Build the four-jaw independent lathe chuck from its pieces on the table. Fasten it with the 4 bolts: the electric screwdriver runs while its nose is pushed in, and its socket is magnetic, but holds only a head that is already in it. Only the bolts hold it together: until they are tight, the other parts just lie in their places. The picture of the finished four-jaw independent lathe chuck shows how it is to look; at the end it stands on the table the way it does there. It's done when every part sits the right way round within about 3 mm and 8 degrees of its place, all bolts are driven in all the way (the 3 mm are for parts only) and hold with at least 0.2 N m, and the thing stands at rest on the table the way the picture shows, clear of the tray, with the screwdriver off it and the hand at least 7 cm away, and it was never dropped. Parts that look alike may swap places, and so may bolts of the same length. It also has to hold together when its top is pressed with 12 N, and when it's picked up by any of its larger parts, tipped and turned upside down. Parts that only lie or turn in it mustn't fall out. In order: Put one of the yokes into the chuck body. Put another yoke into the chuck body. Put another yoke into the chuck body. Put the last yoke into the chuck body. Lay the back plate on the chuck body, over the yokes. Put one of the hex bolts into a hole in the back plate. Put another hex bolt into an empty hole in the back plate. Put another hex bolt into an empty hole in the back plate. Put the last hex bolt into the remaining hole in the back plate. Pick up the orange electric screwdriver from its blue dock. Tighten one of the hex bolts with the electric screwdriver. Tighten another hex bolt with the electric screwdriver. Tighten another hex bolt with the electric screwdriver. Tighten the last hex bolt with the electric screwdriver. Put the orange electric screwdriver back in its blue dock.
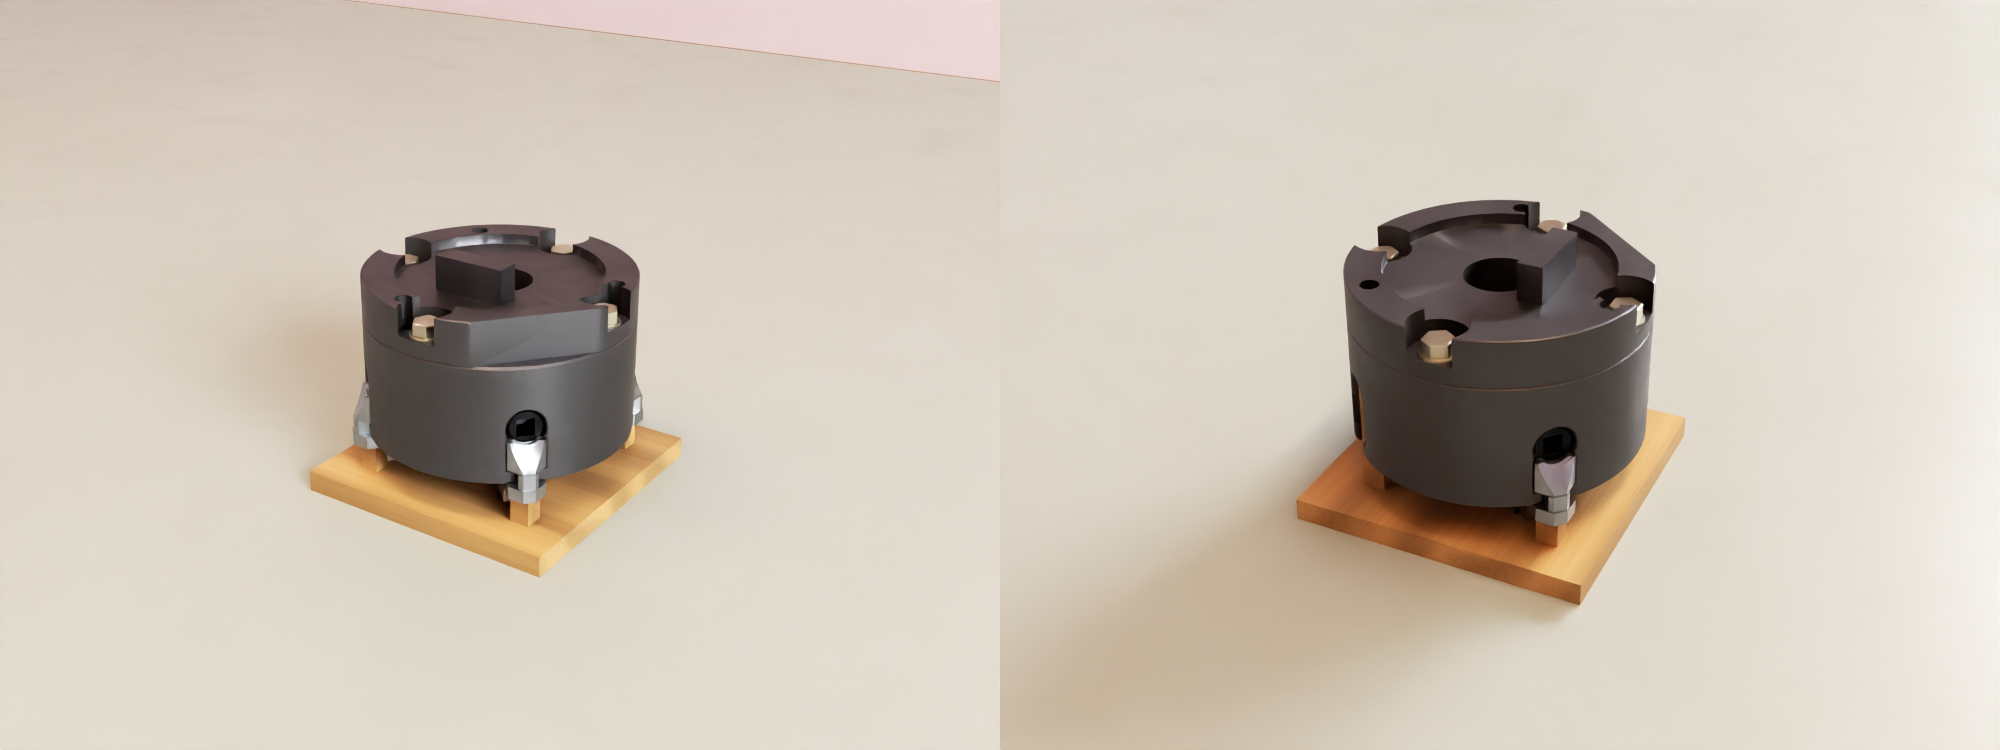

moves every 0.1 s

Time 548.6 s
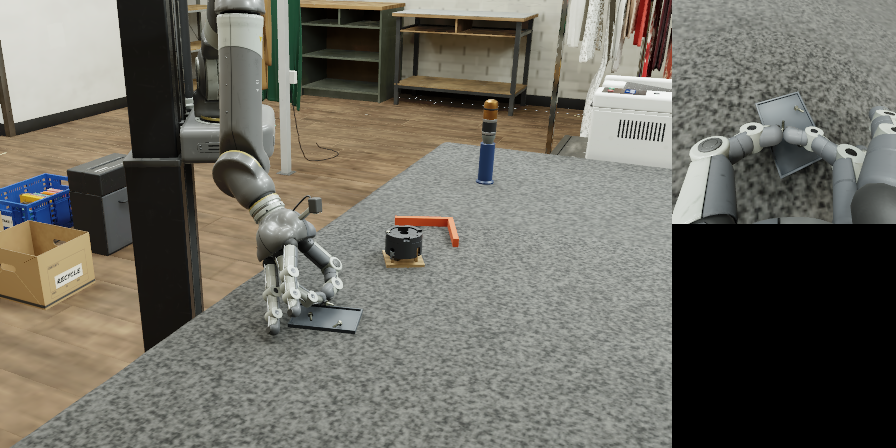C521 R495638520555569453442490419000t500486658i530612667m500509660r470611668e456496583

hold
hold
Ri500498501
Rr500504497
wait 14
Rm500496498
hold
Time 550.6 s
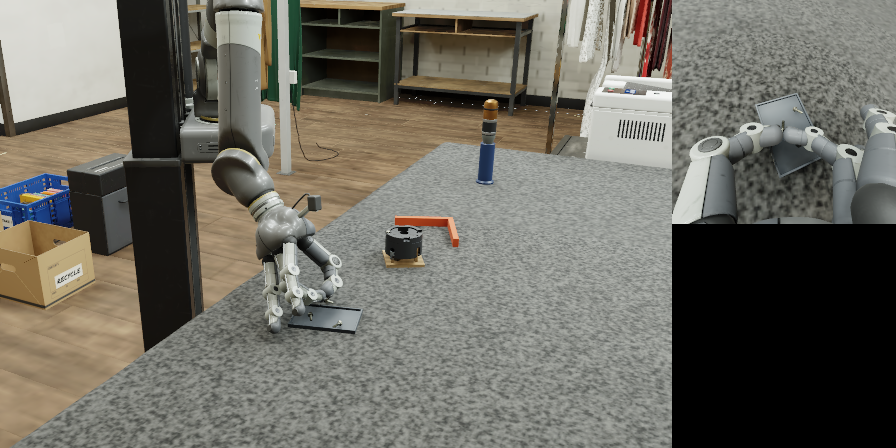C521 R495638520555569453443491419000t500486658i530605671m500509660r470610669e455496583

hold
hold
hold
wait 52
Rt500503498
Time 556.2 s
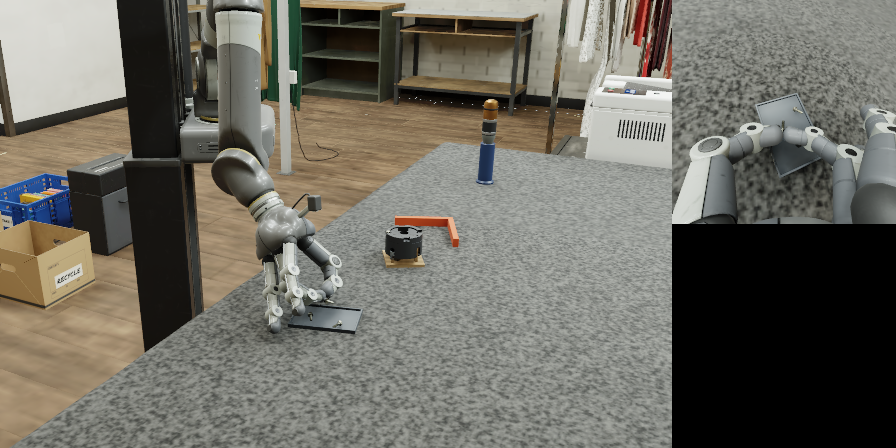C521 R495638520555569453443491419000t500486658i530605671m500509660r470610669e455496583

hold
hold
hold
R501499500505500505500t500504498i500497502m500495498r500502499
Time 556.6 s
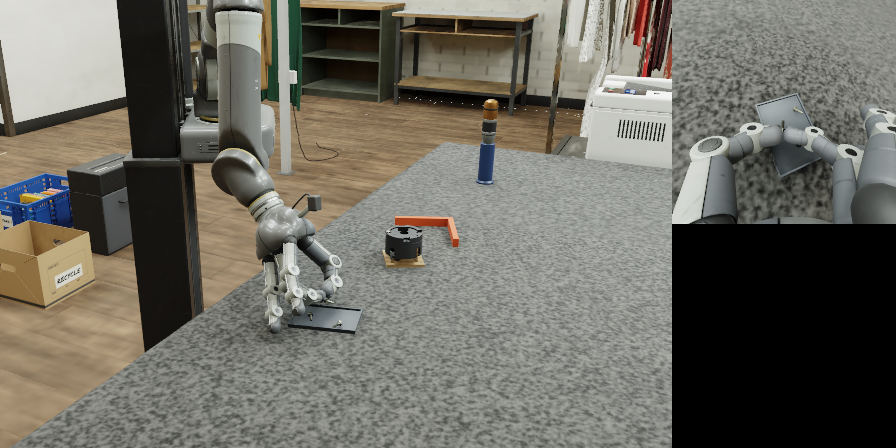C521 R495638520554571454443491419000t500486658i530605671m500509660r470610669e455496583

R502498500511500511500i500494503r500500499
R502497500510500512500i500493504m500494497r500499501
R500498499506501509500i500493503r500497502e492494505
R500499499505501506500r500493504
